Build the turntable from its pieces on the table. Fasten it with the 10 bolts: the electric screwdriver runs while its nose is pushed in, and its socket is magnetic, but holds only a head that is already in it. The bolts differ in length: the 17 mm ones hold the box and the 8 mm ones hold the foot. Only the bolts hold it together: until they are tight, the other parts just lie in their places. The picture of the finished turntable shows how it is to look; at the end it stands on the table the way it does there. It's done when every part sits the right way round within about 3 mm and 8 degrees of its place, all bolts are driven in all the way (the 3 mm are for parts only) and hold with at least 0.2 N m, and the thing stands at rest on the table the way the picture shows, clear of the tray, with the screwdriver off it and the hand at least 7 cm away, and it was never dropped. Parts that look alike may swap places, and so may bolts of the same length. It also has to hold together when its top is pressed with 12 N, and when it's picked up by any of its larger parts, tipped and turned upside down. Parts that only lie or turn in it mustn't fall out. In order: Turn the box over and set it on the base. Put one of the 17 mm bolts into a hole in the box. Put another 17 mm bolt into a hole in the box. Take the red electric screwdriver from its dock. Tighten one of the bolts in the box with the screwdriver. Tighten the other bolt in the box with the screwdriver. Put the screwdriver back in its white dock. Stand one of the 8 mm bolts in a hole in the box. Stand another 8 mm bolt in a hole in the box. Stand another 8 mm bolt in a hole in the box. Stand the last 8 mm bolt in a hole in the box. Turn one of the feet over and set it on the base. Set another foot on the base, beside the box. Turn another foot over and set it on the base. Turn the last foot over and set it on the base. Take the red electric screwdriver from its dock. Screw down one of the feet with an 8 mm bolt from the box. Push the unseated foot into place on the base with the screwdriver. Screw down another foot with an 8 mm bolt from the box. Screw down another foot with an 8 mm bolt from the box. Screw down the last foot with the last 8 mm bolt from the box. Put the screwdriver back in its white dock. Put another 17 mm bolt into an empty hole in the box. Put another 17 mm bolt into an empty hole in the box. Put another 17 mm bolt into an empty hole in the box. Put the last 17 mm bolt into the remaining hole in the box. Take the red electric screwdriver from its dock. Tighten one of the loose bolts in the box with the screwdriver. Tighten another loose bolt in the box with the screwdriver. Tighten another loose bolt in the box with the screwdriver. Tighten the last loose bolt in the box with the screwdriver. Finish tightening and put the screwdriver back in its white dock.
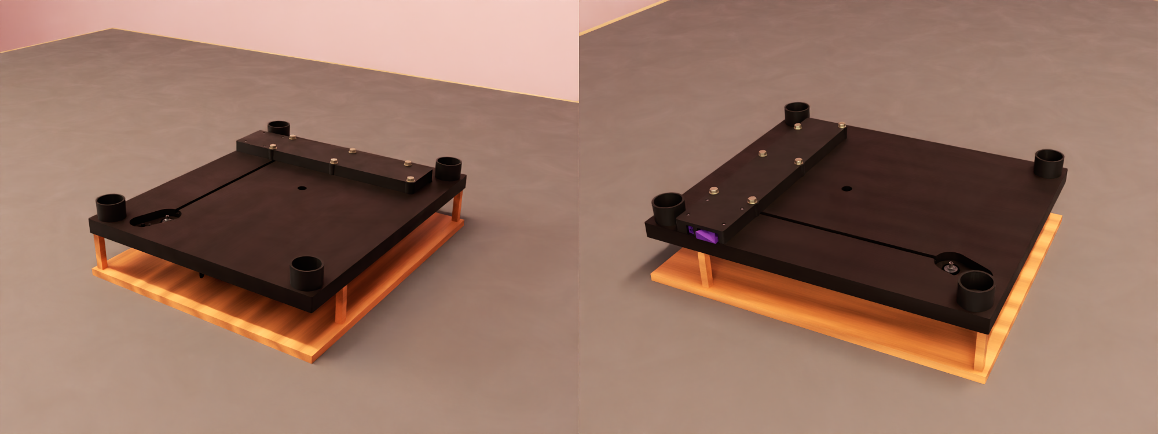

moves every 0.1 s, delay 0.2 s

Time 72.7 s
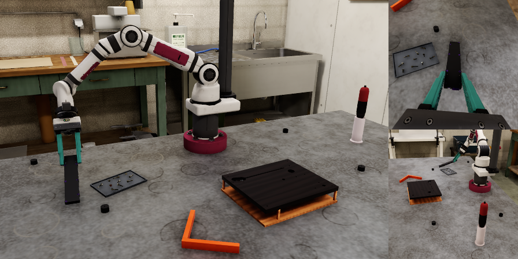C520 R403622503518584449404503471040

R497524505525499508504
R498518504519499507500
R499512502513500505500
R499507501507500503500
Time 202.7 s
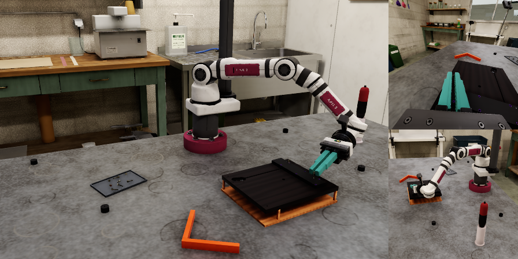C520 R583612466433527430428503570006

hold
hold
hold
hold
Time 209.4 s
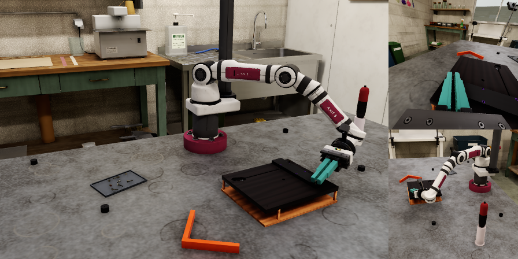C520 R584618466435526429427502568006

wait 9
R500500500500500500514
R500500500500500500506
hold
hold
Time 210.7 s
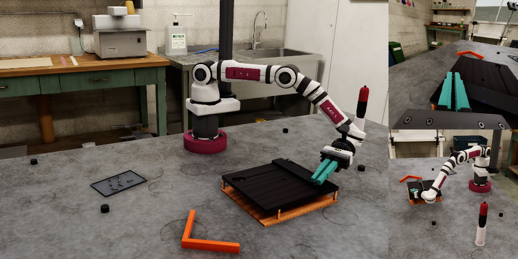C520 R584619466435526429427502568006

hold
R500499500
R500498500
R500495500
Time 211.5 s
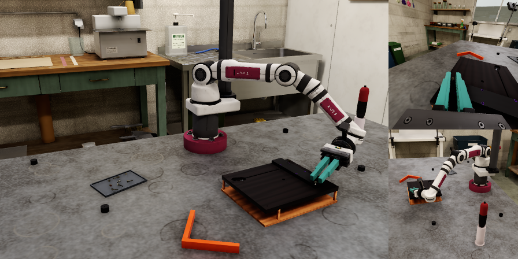C520 R584616466435526429427502568012

hold
hold
hold
hold
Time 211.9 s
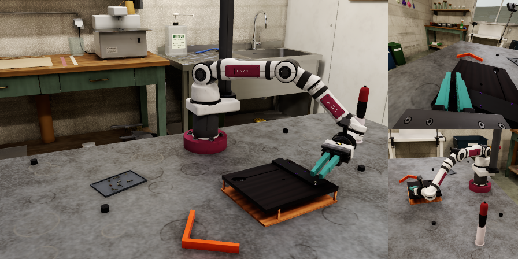C520 R584614466435526429427502568012

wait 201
R500500500500500500503
R502498503501500499500
R504495507502501498505
R508491516504502496500
R514488526507503493505
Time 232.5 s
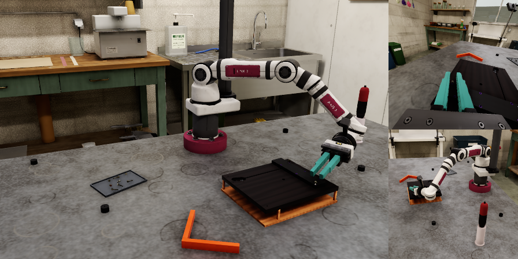C520 R585613467435527429427502568015

R518487534509505491500
R522487540511506489506
R523487543512506487500
R524486544512507486505
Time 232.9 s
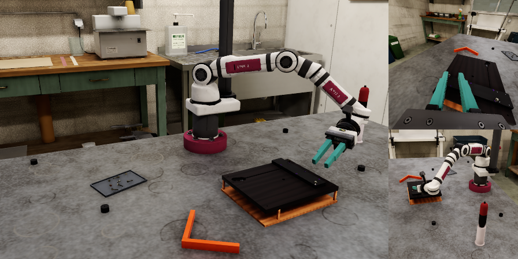C520 R590609477435539435430502571025

R524485544513507485500
R525485543513507484506
R526485543512507484500
R528485542512507484505
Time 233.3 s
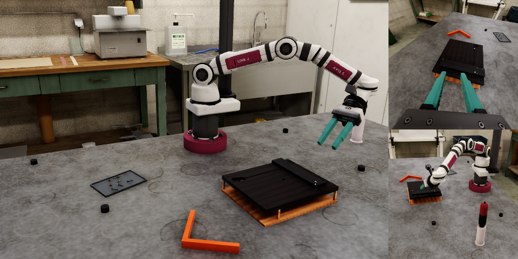C520 R601602496441563449437503577036

R529485542512507484500
R531485541512507483505
R532485541511507482500
R533485541511507482500
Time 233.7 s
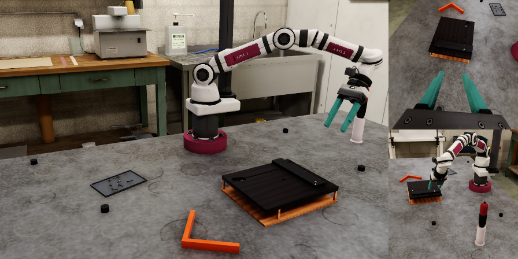C520 R614595515455583467445503584047

R533485541510507483500
R534485539509506483500
R535486539509506483500
R535486539508506484505
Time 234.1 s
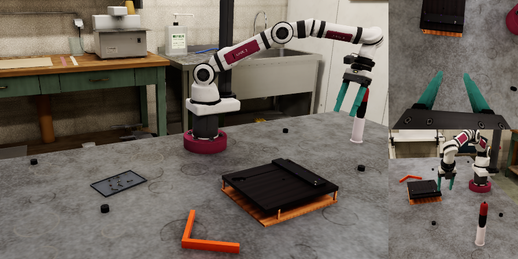C520 R628587532475596484455503589052

R535487539507505484500
R535488540507505484500
R534488541507505485497
R534488541506505485500
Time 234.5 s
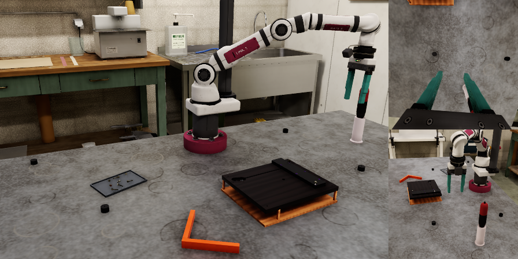C520 R642581549498600496463503593057

R534488541505505485500
R533488541505505486500
R531489540505504487500
R529490538504504487500
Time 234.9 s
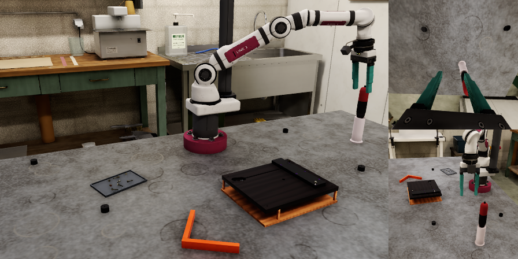C520 R656576567519598503470503595054

R523492530503503490500
R515495520502502493500
R509498511
R504499504501500498500
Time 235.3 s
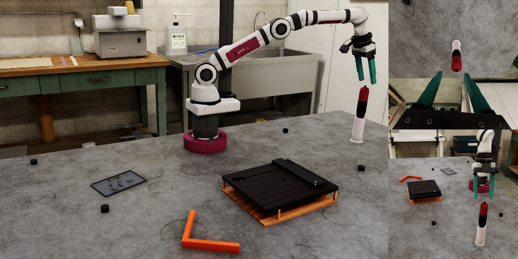C520 R667571582534594506476502597054

hold
hold
hold
hold
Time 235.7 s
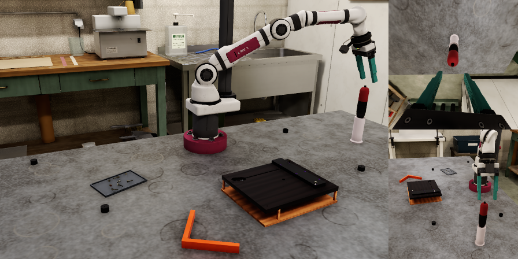C520 R670571585538592507477502597054

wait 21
R500502499
R499508499
R498516498
R497525497
R498531498
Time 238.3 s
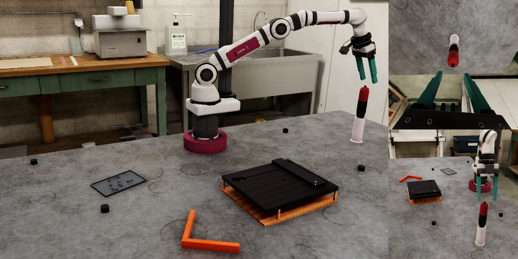C520 R670572585538592507477502597054

R499535499
R499534499
R499530499
R500523500
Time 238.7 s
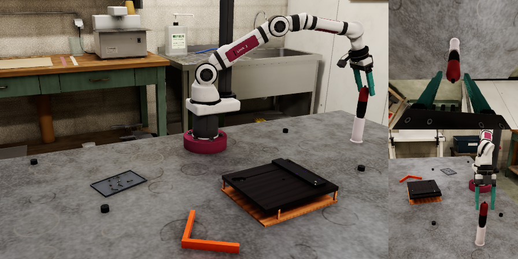C520 R669585584538592507477502597054

R500514500
R499507500
R500503500
hold
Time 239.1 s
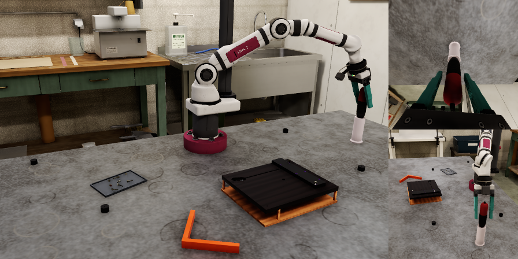C520 R669596584538592507477502597054

hold
R500499500500500500460
R500499500500500500460
R500500500500500500460
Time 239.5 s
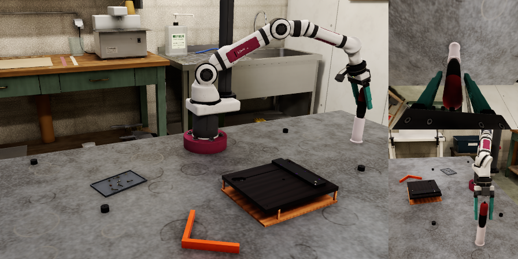C520 R669596584538592507477502597054

R500500500500500500460
R500500500500500500466
hold
hold
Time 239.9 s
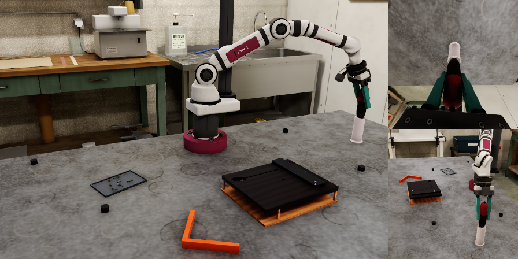C520 R669596584538592507477502597034

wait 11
R500499500
R500496500
R500489500
R500481500
R499472500
R499464500
R500460500
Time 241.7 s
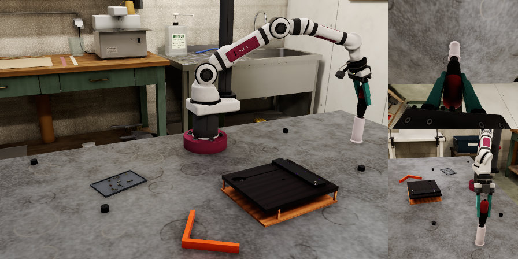C520 R669592584538592507477502597034

R501458500
R501463500
R501473500
R501484500
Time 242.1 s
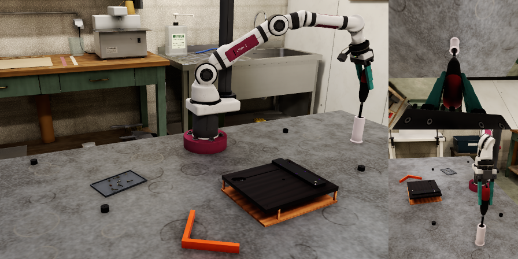C520 R668575584538592507477502597034

hold
R500498500
hold
hold
